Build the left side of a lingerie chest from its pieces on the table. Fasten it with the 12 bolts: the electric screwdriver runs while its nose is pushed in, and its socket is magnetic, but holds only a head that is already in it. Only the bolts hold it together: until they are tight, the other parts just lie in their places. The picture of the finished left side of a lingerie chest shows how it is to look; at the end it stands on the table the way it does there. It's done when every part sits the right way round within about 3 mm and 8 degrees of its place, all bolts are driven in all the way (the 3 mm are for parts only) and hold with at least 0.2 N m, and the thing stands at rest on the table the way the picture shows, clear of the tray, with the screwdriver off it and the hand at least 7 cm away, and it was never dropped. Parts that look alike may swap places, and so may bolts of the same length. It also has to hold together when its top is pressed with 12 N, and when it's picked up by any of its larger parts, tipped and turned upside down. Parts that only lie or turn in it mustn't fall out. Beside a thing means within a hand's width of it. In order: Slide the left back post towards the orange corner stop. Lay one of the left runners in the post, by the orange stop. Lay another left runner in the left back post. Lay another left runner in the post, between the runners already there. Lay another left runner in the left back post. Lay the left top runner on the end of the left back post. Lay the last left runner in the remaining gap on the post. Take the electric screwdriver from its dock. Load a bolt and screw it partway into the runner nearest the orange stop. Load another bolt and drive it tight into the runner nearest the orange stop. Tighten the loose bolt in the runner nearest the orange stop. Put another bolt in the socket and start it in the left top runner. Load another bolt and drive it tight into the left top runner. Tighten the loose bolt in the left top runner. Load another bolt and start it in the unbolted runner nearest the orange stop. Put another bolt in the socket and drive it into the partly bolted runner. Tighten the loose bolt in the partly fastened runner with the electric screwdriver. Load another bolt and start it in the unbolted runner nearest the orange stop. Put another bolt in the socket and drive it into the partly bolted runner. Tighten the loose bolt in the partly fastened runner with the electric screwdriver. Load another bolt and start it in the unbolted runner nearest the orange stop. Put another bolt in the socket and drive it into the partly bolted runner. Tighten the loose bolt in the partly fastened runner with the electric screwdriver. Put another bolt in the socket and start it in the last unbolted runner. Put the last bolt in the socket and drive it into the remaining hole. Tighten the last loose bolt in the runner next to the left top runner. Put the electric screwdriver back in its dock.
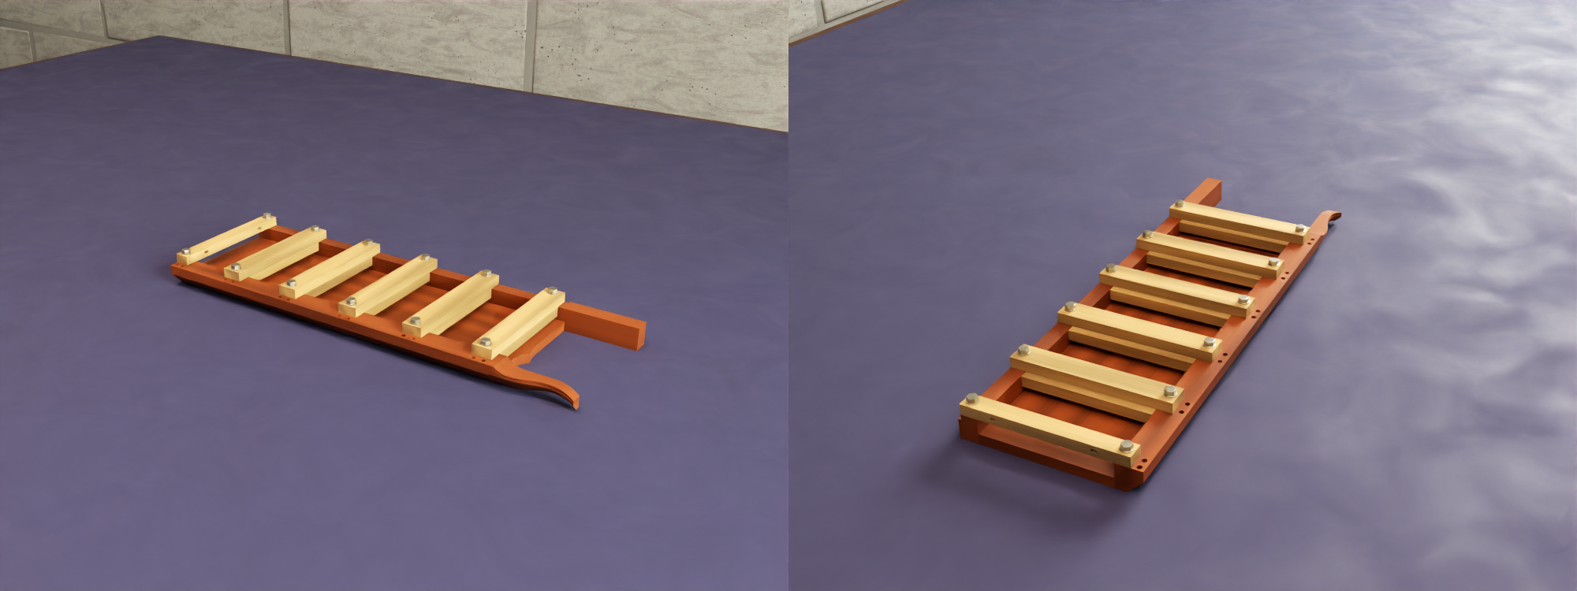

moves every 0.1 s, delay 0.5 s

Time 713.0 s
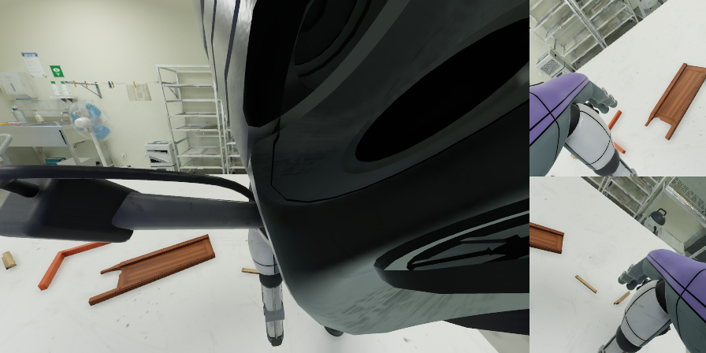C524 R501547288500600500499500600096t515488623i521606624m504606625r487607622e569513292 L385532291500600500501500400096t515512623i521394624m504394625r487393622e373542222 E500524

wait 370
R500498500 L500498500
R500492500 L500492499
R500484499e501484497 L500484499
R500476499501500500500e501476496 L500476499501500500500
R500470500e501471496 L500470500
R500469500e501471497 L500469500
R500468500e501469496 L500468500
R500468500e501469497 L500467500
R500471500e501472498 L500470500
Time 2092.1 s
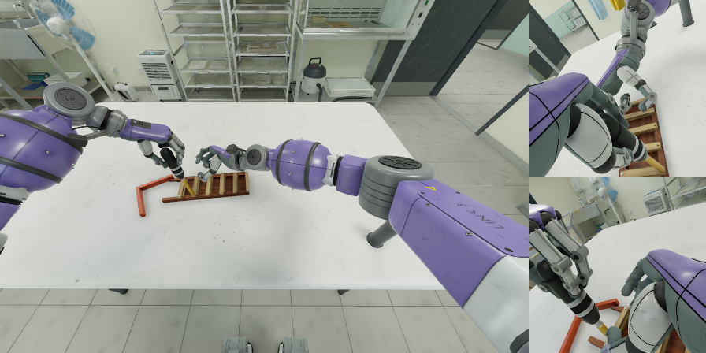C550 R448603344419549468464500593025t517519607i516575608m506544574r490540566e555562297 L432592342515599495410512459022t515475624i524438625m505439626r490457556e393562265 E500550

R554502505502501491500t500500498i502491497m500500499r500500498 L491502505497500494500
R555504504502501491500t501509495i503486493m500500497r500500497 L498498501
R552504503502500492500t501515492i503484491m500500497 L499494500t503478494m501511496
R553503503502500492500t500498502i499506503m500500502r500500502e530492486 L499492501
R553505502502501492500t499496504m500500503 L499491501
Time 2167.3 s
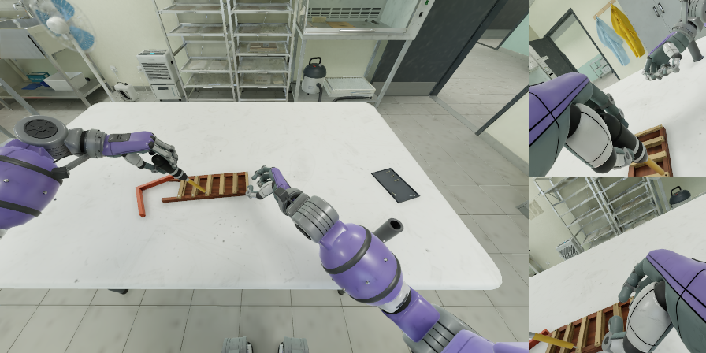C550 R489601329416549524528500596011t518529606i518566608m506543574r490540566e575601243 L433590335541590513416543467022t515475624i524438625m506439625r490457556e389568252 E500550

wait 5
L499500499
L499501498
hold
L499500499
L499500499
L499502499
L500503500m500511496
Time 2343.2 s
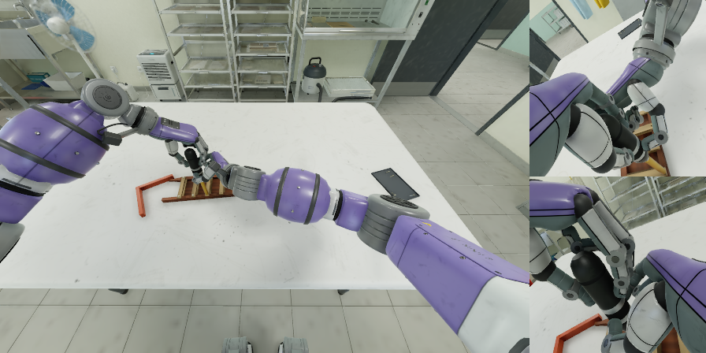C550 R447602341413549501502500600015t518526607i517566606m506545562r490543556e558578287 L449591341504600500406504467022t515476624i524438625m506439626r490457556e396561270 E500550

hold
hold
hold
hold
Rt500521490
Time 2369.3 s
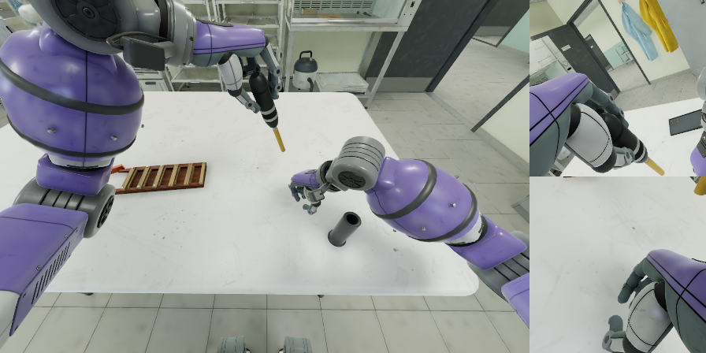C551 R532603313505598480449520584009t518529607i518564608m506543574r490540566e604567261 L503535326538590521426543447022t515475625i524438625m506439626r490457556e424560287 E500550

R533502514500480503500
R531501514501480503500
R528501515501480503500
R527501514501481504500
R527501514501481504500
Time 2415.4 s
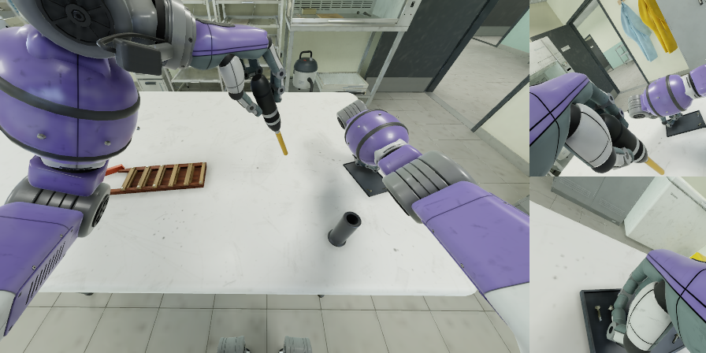C551 R594614356503600498593497462000t518539606i520552607m507543571r490540563e570556292 L503534323537590521426543447022t515475625i524438625m506439626r490457556e423559287 E500550

Rm500500497
Rt500504498m500501498
Rt500503499i500497498r500502499
Rt500502499m500501500r500502500
Rm500500502r500501501
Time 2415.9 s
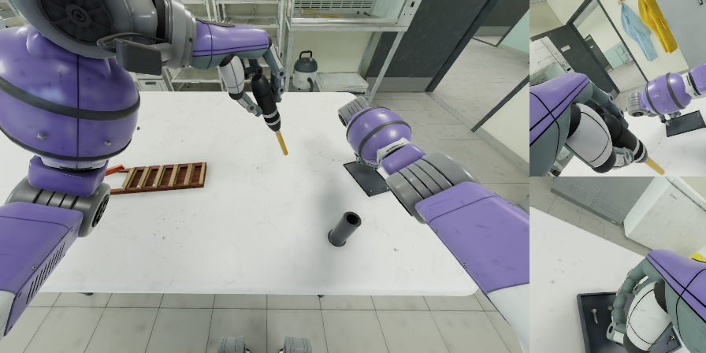C551 R594612356503600498593497462000t518539606i520552608m507543566r490540559e570556292 L504534323537590521426543447022t515475625i524438625m506439626r490457556e423559287 E500550

Rt500501499i500498499m500500503r500499502
Rr500499503 Lt503477493
Rm500500503
Rt500501500r500500502
hold
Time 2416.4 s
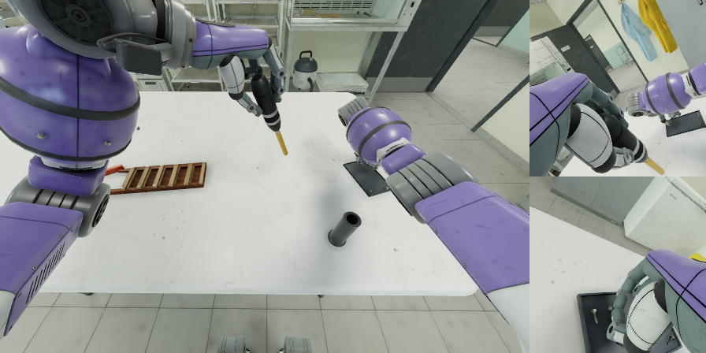C551 R594612356503600498593497462000t518539606i520552608m507544564r490543557e570556292 L504534323537590521426543447022t515475625i524438625m506439626r490457556e423559287 E500550

Ri500499499m500500501r500499501 Lt501477493
Rm500500501r500499501
hold
Rm500500501r500500501
Ri500498499
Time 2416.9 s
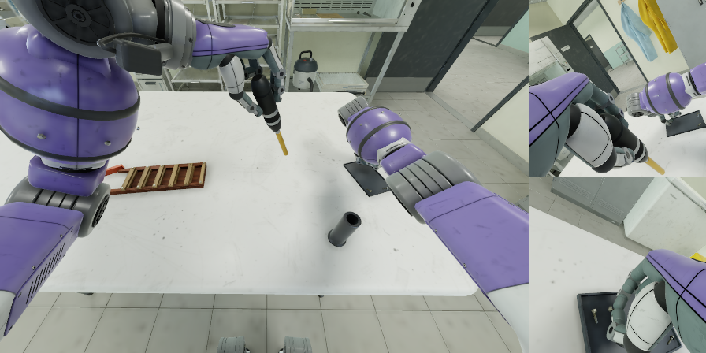C551 R594612356503600498593497462000t518538606i520551608m507544568r490542560e570556292 L504534323537590521426543447022t516475625i524438625m506439625r490457556e423559287 E500550

hold
hold
hold
hold
hold
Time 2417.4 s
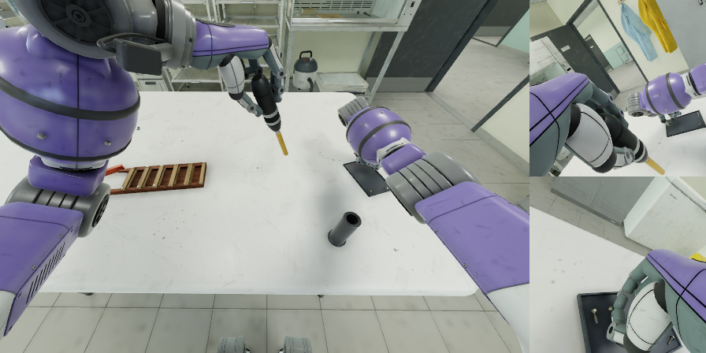C551 R594612356503600498593497462000t518538606i520552608m507544569r490541561e570556292 L504534323537590521426543447022t516475625i524438625m506439625r490457556e423559287 E500550

hold
hold
hold
Lt500477493
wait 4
Lt502478493
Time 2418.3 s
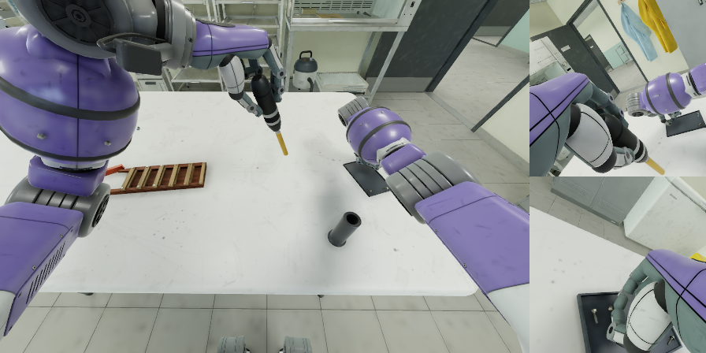C551 R594612356503600498593497462000t518538606i519551608m507544569r490541562e570556292 L504534323537590521426543447022t516475625i524438625m506439625r490457556e423559287 E500550

hold
hold
hold
hold
hold
hold
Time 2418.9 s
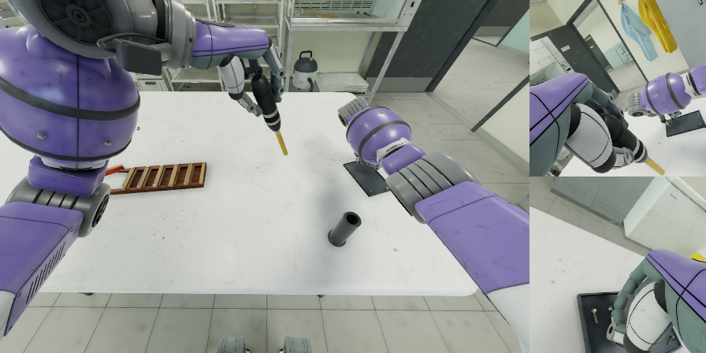C551 R594612356503600498593497462000t518538606i519551608m507544569r490541562e570556292 L504534323537590521426543447022t515475624i524438625m506439626r490457556e423559287 E500550

hold
R500498500
R500493501501498501500e510499497
R500488501502495502500
R500487499503491504500
R499488498503488505500
R497489499504486506500
R496489500504485507500
R495490500504485507500
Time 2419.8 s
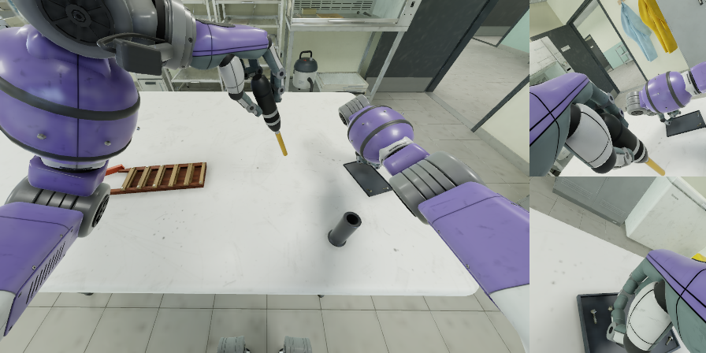C551 R594610357502600500594498465000t518538606i519551608m507544569r490541562e574556290 L504534323538590521426543447022t515475624i524438625m506439626r490457556e423559287 E500550

R494490501505485507500
R492491501505485507500
R491491500505485507500
R491492499505485507500
R491492499505485508500
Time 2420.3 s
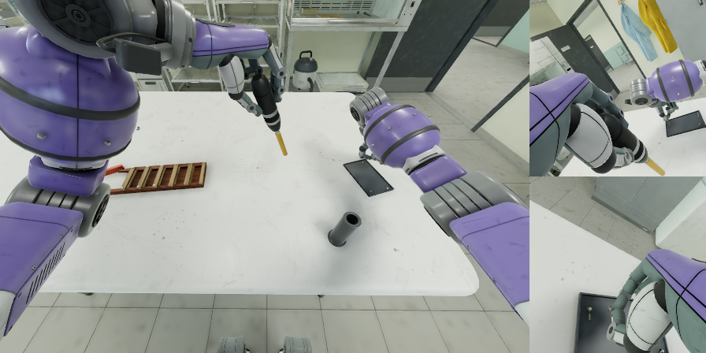C551 R592604356491599506599510489000t518538606i519551608m507544569r490541562e586560283 L504534323538590521426543447022t515475624i524438625m506439626r490457556e423559287 E500550

R490492500505485508500e515500488
R489492500505486508500
R488493499505486508500
R487494499506486508500
R488494499506486508500
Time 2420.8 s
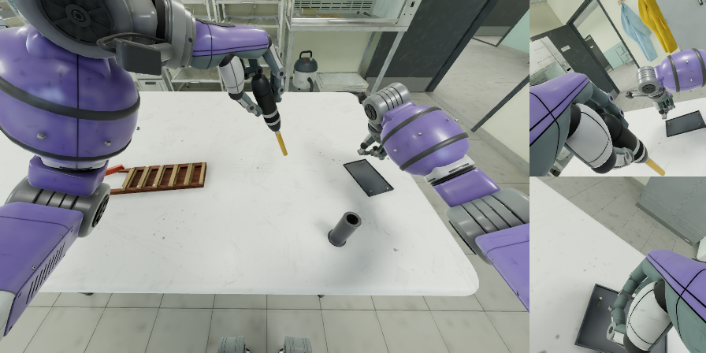C551 R587600357476597510596522518000t518538606i519551608m507544569r490541562e594562276 L504534323538590521426543447022t515475624i524438625m506439626r490457556e423559287 E500550

R487494499506486508500
R488493498506486508500
R487493497506486508500
R487493497506486509500
R486493497507486509500
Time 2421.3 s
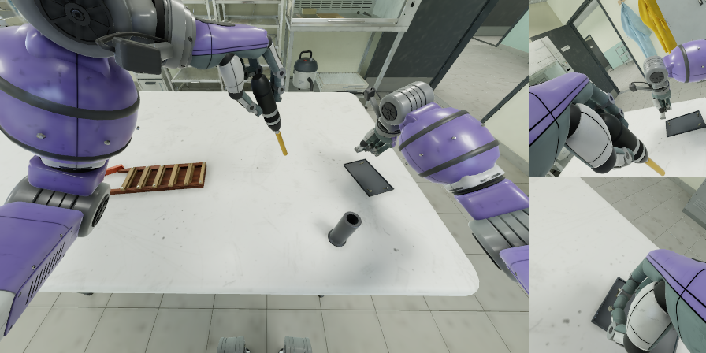C551 R580596357461591512585531544000t518538606i519551608m507544569r490541562e600563270 L504534323538590521426543447022t515475624i524438625m506439626r490457556e423559287 E500550

R486494497507486508500
R485494497507486508500
R486495497507487509500
R486496496507487509500
R485496495507487508500e503502492
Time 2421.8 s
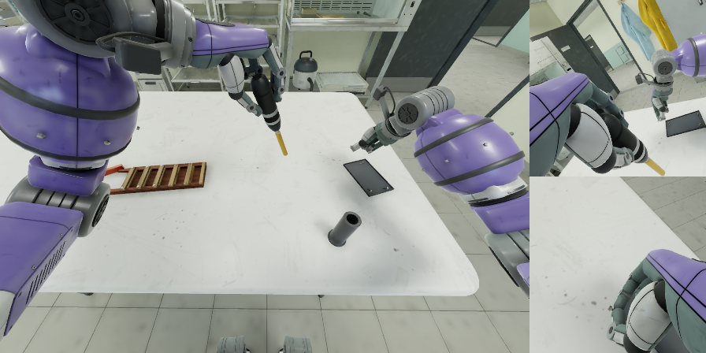C551 R573592356447584510568535564000t518538606i519551608m507544569r490541562e603564266 L504534323538590521426543447022t515475624i524438625m506439626r490457556e423559287 E500550

R483495495507487508500 Le503502500
R482495495508487509500
R482496494508487509500
R483495494508487509500
R482495493508487508500
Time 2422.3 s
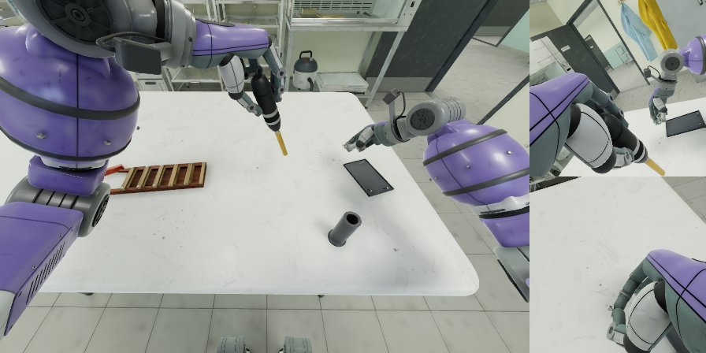C551 R564589354432574505542534584000t518538606i519551608m507544569r490541562e605566260 L504534323538590521426543447022t515475624i524438625m506439626r490457556e423559287 E500550

R481495492508487508500
R480495491508487508500
R480495492509488509500
R480496491509488508500
R479496490509488508500
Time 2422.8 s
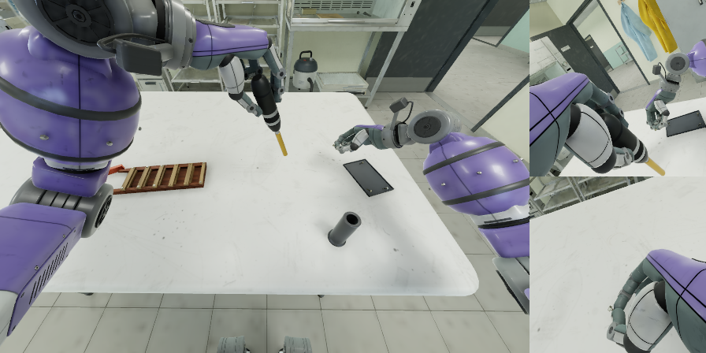C551 R554586351422563497517525595000t518538606i519551608m507544569r490541562e604570257 L503534323537590521426543447022t515475624i524438625m506439626r490457556e423559287 E500550

R478496489510488508500
R477496489510488508500
R478496489510488507500
R478497488511488507500
R478497487511488506500
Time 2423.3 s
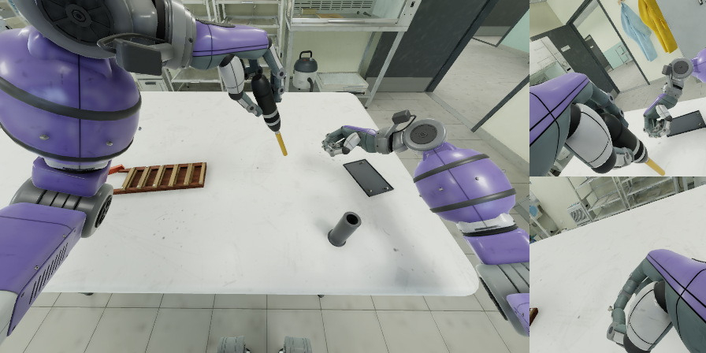C551 R543583346416553488492510599000t518538606i519551608m507544569r490541562e600575256 L504534323537590521426543447022t515475624i524438625m506439626r490457556e423559287 E500550

R477497486511488506500
R477496486511488505500
R478496488511490505500
R479496489510491504500
R483498491508492503500
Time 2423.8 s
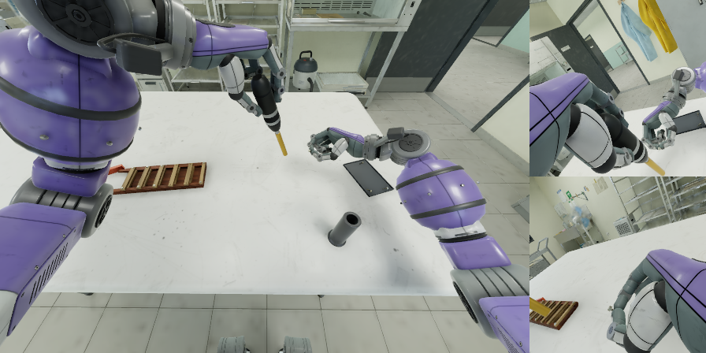C551 R531581339413546479472489595000t518538606i519551608m507544569r490541562e593582256 L504534323537590521426543447022t515475624i524438625m506439626r490457556e423559287 E500550

R485498492506493502500
R486498494
R489498495501499501500
R494499497
hold
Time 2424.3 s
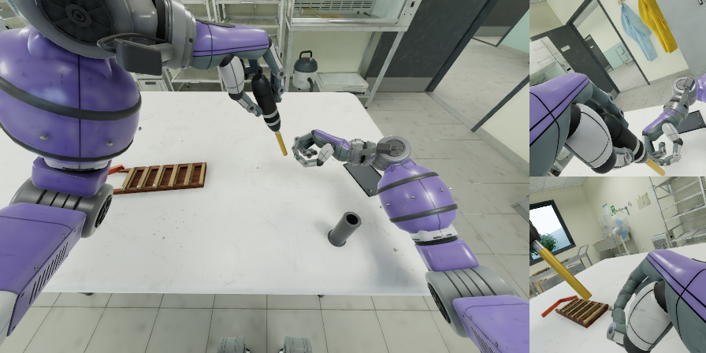C551 R520579333414544472457470585000t518538606i519551608m507544569r490541562e586586256 L504534323537590521426543447022t515475624i524438625m506439626r490457556e423559287 E500550

R500500500
hold
hold
hold
hold
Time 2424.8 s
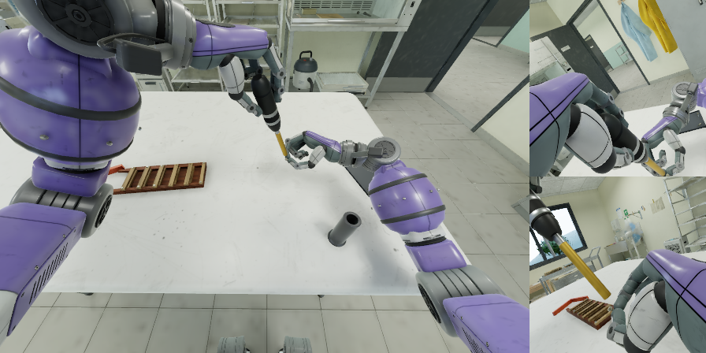C551 R516578331415543471455467583000t518538606i519551608m507544569r490541562e584587257 L504534323537590521426543447022t515475624i524438625m506439626r490457556e423559287 E500550

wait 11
R499499502498497505500
R499498504496493509500
R498496504497494508500
R499496502
R499497500
R500498500
hold
hold
hold
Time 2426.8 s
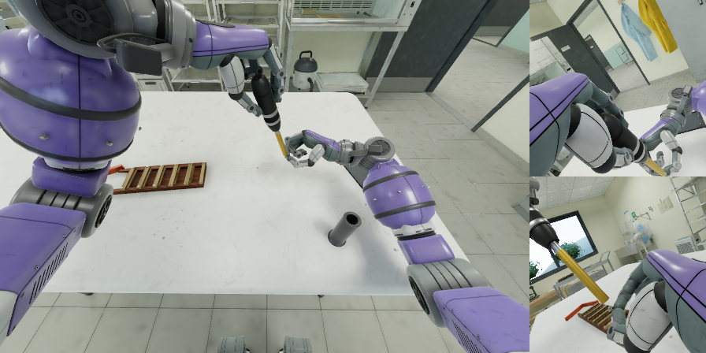C551 R515577332413534464452465581000t518538606i519551608m507544569r490541562e581587260 L503534323537590521426543447022t515475624i524438625m506439626r490457556e423559287 E500550

Lt502478493
hold
hold
hold
hold
Lt502478494
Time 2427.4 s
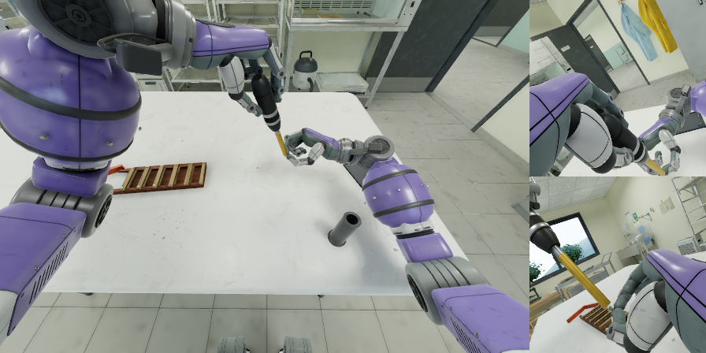C551 R515576332413534464452465581000t518538606i519551608m507544569r490541562e581587260 L504534323537590521426543447022t515475624i524438625m506439626r490457556e423559287 E500550

hold
hold
hold
hold
hold
hold
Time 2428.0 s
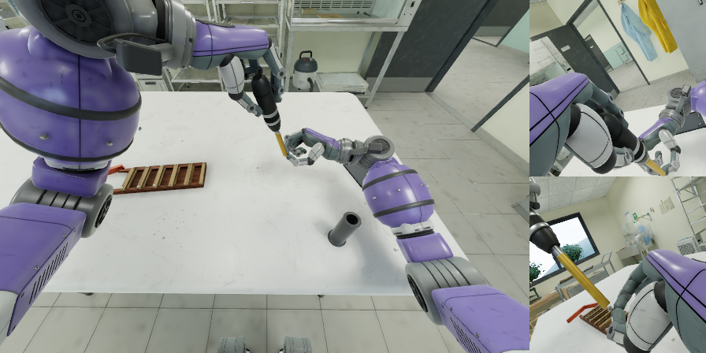C551 R515576332413534464452465581000t518538606i519551608m507544569r490541562e581587260 L504534323537590521426543447022t516475624i524438625m506439626r490457556e423559287 E500550

R500499500501500498500
R500498500502499496500
R500497500503499496500
R500498500502499498500t499502499
R500498501
hold
R500499501
hold
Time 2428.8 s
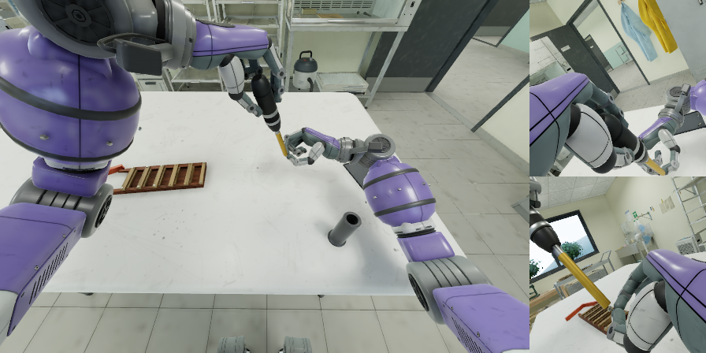C551 R515576332415538464451466580000t518538606i519551608m507544569r490541562e582586261 L504534323537590521426543447022t516475624i524438625m506439625r490457556e423559287 E500550

R500499500
hold
hold
hold
hold
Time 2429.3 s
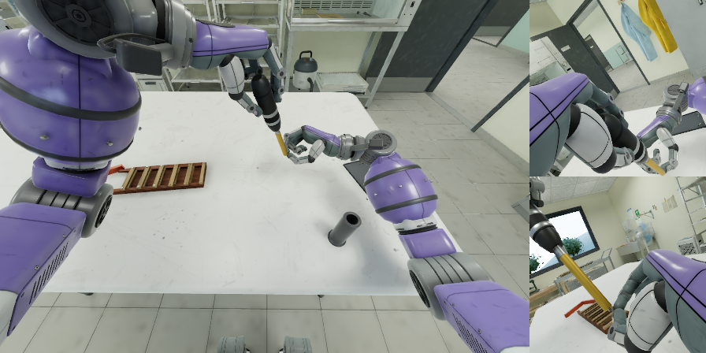C551 R515576332415539464450465579000t517538606i519551608m507544569r490541562e582585262 L504534323537590521426543447022t516475624i524438625m506439625r490457556e423559287 E500550

hold
hold
Rt501502499
Lt501477494
hold
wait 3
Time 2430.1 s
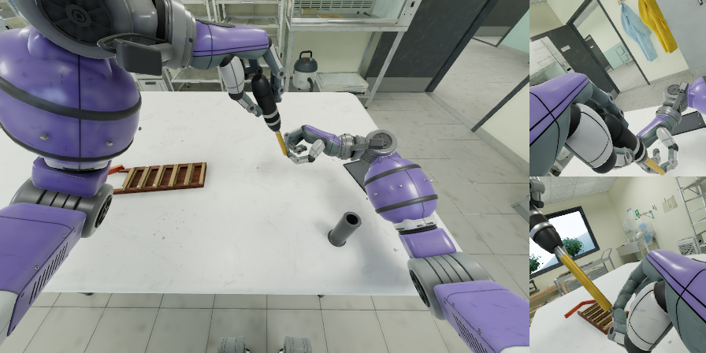C551 R515575332415539464450465579000t517538606i519551608m507544569r490541562e582585262 L504534323537590521426543447022t516475624i524438625m506439625r490457556e423559287 E500550

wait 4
R500500500498500500500
R500500499496501501500
R500501499492502503500
R500502499489503505500
R500502498487503506500
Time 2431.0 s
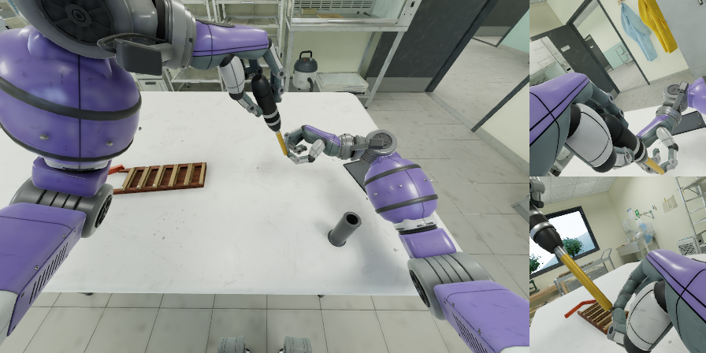C551 R515575332415539464450465579000t517538606i519551608m507544569r490541562e582585262 L504534323537590521426543447022t515475625i524438625m506439626r490457556e423559287 E500550

R499502498486503506500
R499501498486503505500
R499501498487503504500
R500501498493502503500
R499500499
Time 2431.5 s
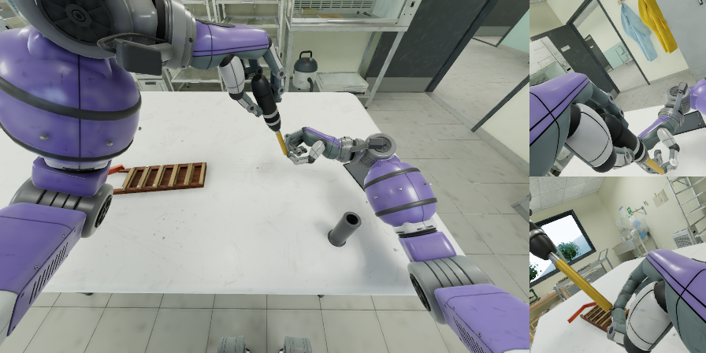C551 R515575332413530462454473584000t517538606i519551608m507544569r490541562e582586260 L504534323537590521426543447022t515475625i524438625m506439626r490457556e423559287 E500550

hold
hold
hold
hold
hold
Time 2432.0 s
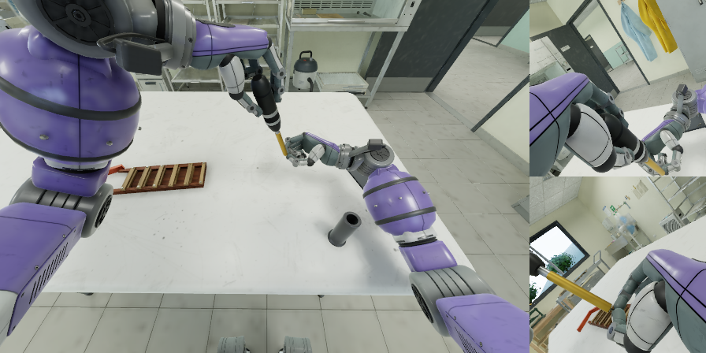C551 R515575331409516462459486590000t517538606i519551608m507544569r490541562e582588257 L504534323537590521426542447022t515475625i524438625m506439626r490457556e423559287 E500550

hold
hold
hold
hold
Lt501477493
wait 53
Rt500501500i500499500
Rt500501500
Rt500499500i500501500
Rt500498500i500502500
Rt500497500i500503500
Rt500496500i500503500
Rt500493501i499508500m500500502r500500501
Rt500496500m500500503r500499503
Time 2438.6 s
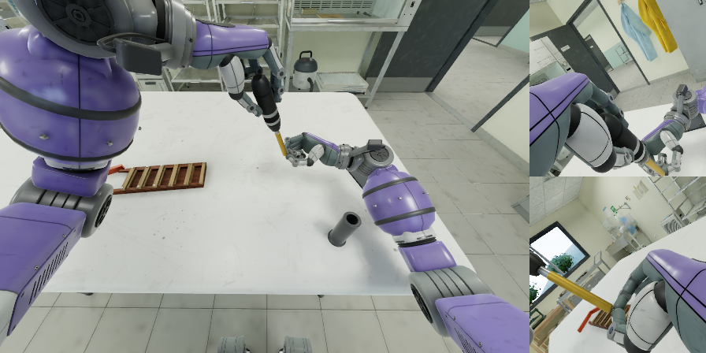C551 R515575331409516462459486590000t517538607i519552608m507544569r490541562e582588257 L504534323537590521426542447022t515475625i524438625m506439626r490457556e423559287 E500550

Rt500498500i499506500m500500503
Rm500500503r500500503
Rt500497500i499504500
Rt500496500i499504500r500500501
L500498499
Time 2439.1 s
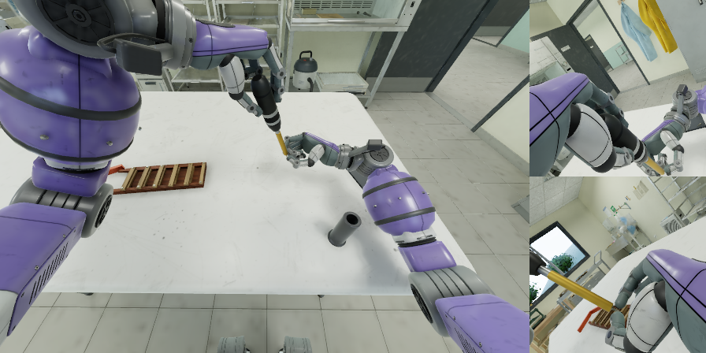C551 R515575331409516462459486590005t517532607i519559608m507544571r490541563e582588257 L504534323537590521426543447022t515475625i524438625m506439626r490457556e423559287 E500550

hold
R501500500
R503499501 L499497500
R506497503 L498494499
R509494504 L497490498
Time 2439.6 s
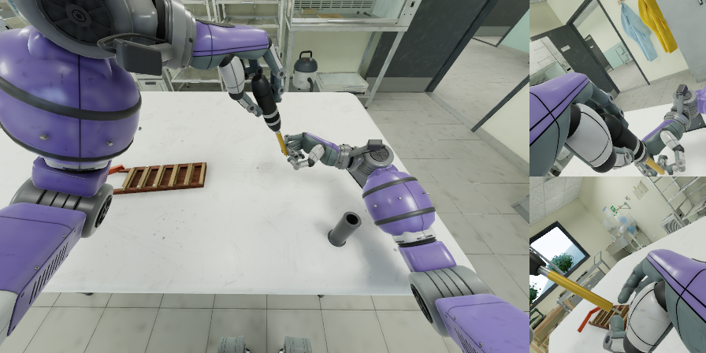C551 R515575331409516462459486590011t517529607i517565608m507544574r490540566e582588257 L504534322537590521426543447022t515475625i524438625m506439626r490457556e423559287 E500550

R507493506500500499500 L494491497
R495494509500499495500 L485498498
R481496513500497490500 L474507500
R471494521500495486500 L463511502
R466491528500495484500 L455513504
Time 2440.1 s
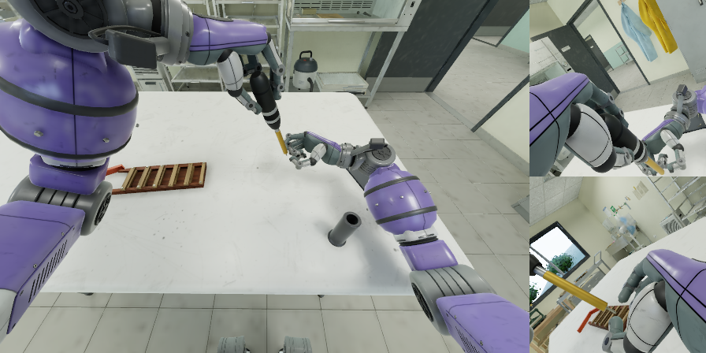C551 R517574332409516461459486590011t517528607i517565608m507544574r490540566e583587257 L503532322537590521426543447022t515475625i524438625m506439626r490457556e423558288 E500550

R462489531500495483500 L451514505
R460489532501495482500 L448515505
R457490532501494482500 L446514505
R455493529501495484500 L446513504e478508469
R452498522501495487500 L446511504
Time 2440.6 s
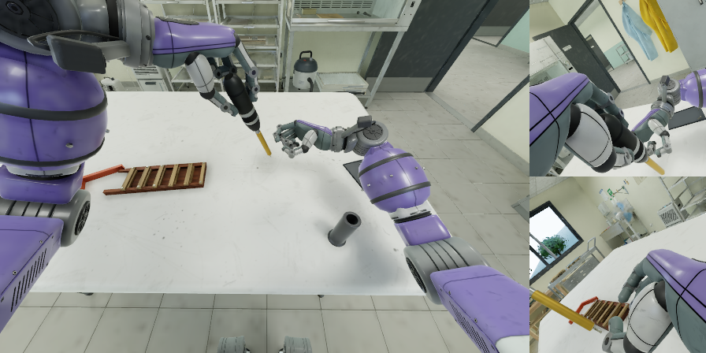C551 R507572341416531456452494588012t517528607i517565608m507544574r490540566e579579272 L488535322538590521426543448022t515475625i524438625m506439626r490457556e413561280 E500550

R449504514502496491500 L446511503
R448513503 L448511502
R450518495502499500500 L450513501
R455519490502500504500e477508496 L450514502
R459517489501501506500e485508495 L449517503
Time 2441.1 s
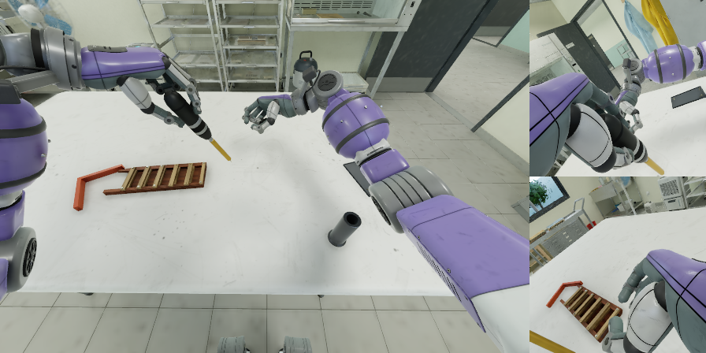C551 R486569355433553448443509582012t517528607i517565608m507544574r490540566e559558293 L461542325538590521426543448022t515475625i524438625m506439626r490457556e400565264 E500550

R465514492501501506500e489505497 L452518503501500500500
R469511495501501506500e486500498 L454521503
R476506500501501506500 L460522503
R482502503e483491500 L467523502
R491502502500501502500 L477526501
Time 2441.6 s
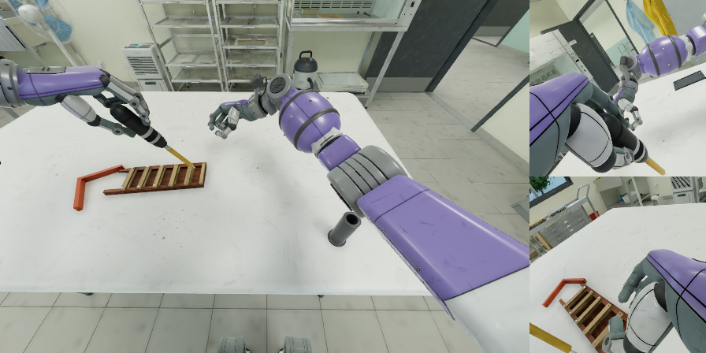C551 R459582354434554447440506580012t517528607i517565608m507544574r490540566e541561296 L432555327538590521427543447022t515475625i524438625m506439626r490457556e392571252 E500550

L485525501
L493519500i498510497
L498514499
R500500500 L500507499
hold
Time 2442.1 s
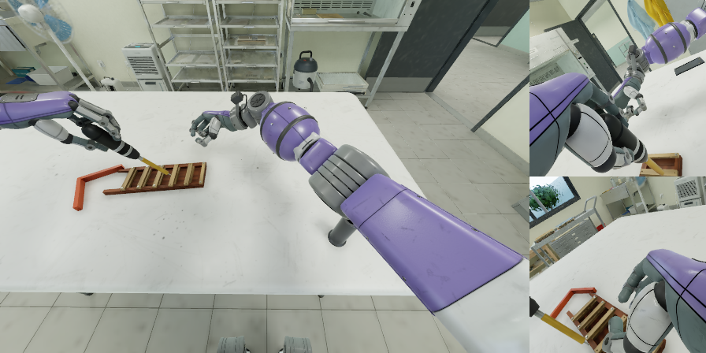C551 R450579353430549449442501581012t517528607i517565608m507544574r490540566e536554294 L416560328538590522426544448022t515475625i524438625m506439626r490457556e392567249 E500550

hold
hold
Lm500511495
hold
hold
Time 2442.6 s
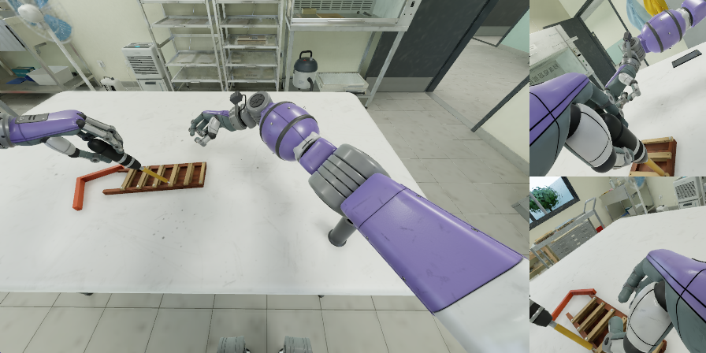C551 R450579353429549449442501582012t517528607i517565608m507544574r490540566e536554294 L414567328538590522426544448022t515475625i524438625m506439626r490457556e393570246 E500550

hold
hold
hold
hold
hold
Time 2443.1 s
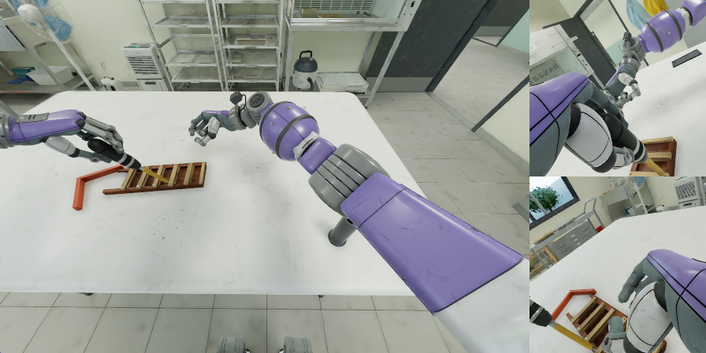C551 R450579353429549449442501582012t517528607i517565608m507544574r490540566e536554294 L414567328538590521426543448022t515475625i524438625m506439626r490457556e393570246 E500550

hold
hold
hold
hold
hold
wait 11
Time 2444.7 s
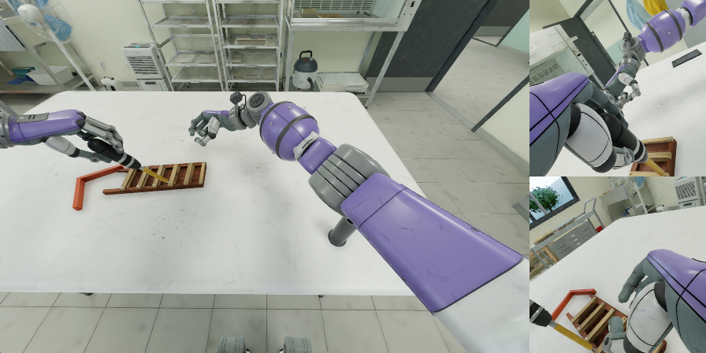C551 R450579353429549449442501582012t517528607i517565608m507544574r490540566e536554294 L414567328538590521426543448022t515475625i524438625m506439626r490457556e393570246 E500550

hold
hold
hold
hold
hold
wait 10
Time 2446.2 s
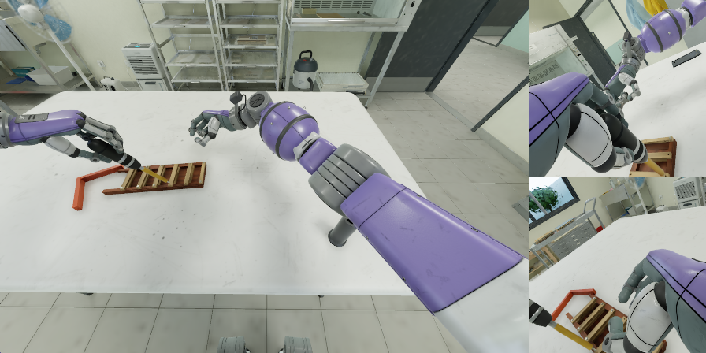C551 R450579353429549449442501582012t517528607i517565608m507544574r490540566e536554294 L414567328538590521426543448022t515475625i524438625m506439626r490457556e393570246 E500550

L500500499
L499502499
L499502499
L500502500
L500502500
L500503499
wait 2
